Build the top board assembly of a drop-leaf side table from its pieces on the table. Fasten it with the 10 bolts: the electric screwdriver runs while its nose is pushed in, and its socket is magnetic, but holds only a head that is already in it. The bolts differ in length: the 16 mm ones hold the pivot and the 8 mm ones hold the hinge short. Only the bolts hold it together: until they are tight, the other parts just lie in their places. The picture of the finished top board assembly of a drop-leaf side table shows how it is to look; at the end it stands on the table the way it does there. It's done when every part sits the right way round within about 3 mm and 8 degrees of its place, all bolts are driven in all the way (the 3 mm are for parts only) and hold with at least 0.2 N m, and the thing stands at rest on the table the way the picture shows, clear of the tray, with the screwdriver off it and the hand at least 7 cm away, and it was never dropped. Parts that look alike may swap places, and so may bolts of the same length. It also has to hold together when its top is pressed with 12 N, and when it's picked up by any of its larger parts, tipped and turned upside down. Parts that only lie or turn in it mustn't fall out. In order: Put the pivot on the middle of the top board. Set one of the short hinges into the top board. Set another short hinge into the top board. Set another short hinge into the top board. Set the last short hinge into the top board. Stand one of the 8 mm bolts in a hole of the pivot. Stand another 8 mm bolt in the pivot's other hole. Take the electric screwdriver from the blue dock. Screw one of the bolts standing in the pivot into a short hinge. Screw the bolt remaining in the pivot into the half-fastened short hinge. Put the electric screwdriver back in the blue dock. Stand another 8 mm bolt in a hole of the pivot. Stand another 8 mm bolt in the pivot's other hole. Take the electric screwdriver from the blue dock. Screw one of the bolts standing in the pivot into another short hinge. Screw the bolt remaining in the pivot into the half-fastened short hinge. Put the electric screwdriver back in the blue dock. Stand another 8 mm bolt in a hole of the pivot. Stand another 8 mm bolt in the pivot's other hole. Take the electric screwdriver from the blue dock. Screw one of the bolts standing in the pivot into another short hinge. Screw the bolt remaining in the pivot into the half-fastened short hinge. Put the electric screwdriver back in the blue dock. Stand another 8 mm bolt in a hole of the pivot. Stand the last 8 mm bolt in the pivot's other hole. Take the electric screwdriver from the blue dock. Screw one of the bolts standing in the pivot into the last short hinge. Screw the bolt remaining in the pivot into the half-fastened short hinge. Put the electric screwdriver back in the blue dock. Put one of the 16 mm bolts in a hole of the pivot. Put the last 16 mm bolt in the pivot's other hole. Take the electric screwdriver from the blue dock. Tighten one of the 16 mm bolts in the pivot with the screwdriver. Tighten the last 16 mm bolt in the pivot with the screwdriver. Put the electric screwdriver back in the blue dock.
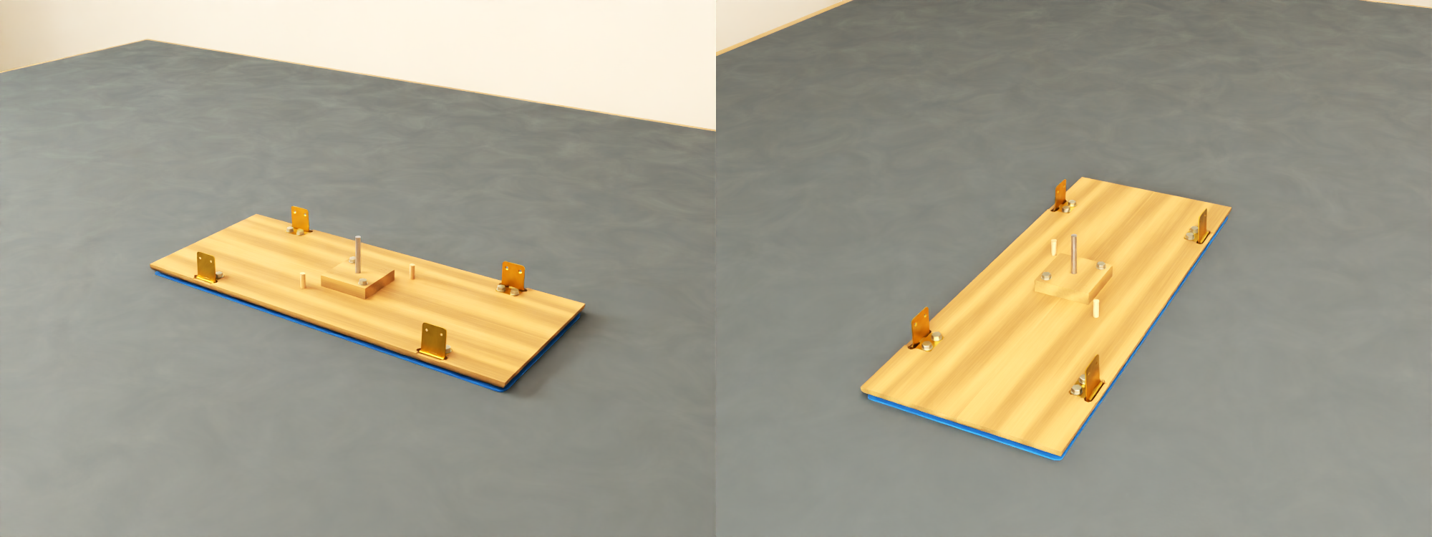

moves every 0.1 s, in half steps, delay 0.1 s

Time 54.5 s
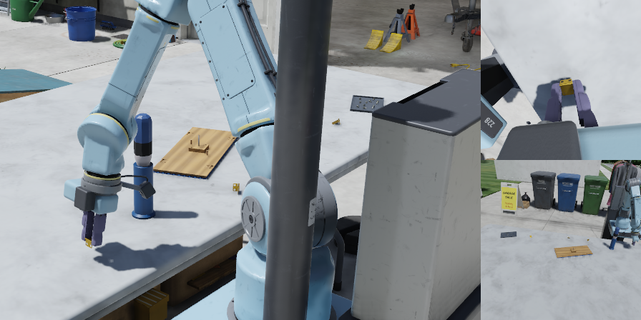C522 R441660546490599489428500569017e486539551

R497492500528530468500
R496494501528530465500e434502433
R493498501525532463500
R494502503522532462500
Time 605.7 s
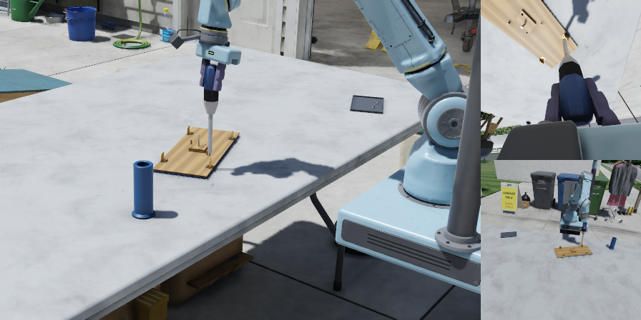C522 R484621661487598487571500430033e550535625

hold
R500500500
R500504500
R499506501
R499508501
R497508500
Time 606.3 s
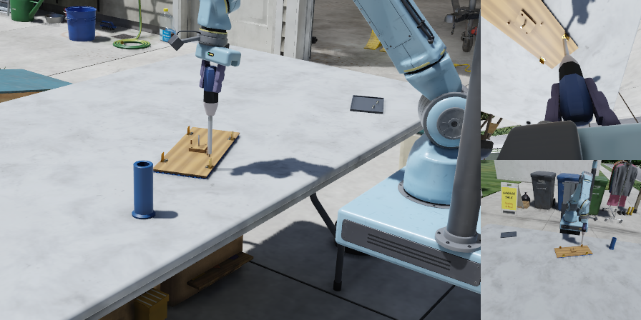C522 R484622661488598487571500430033e550535625

R496508498
R497508500
R499510499
R500510500
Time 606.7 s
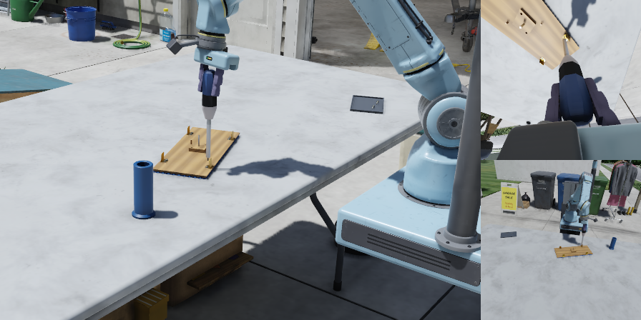C522 R483624661488598487571500430033e548536626

R500508500
R501506501
hold
R501500499
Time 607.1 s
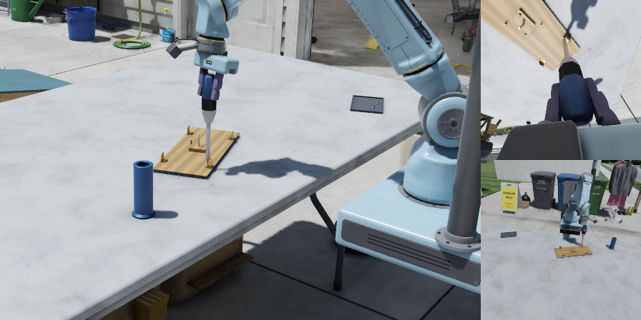C522 R483626661487598487571500430033e548537626

hold
R500498500
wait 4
R501500499
R501504499
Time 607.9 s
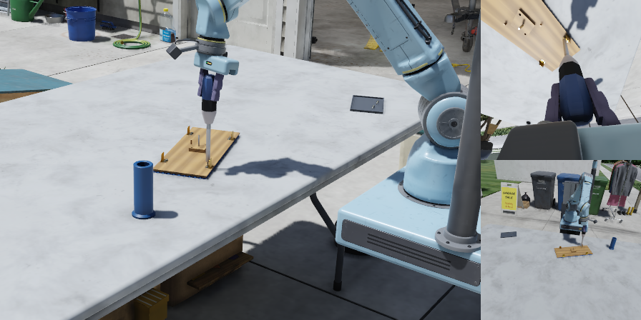C522 R483627661487598487571500430033e548537626

R501506499
R501506499
hold
R500500500
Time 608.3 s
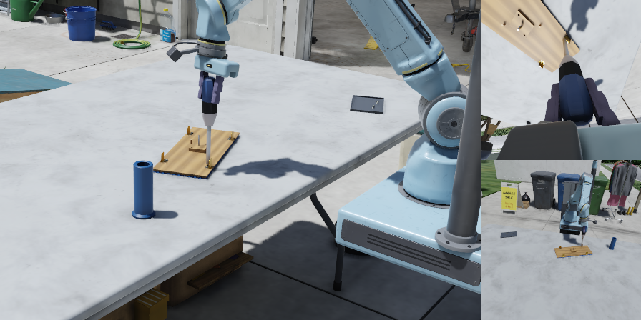C522 R483628661487598487571500430033e547537626

R500500500
R500502500
hold
hold
R501500501
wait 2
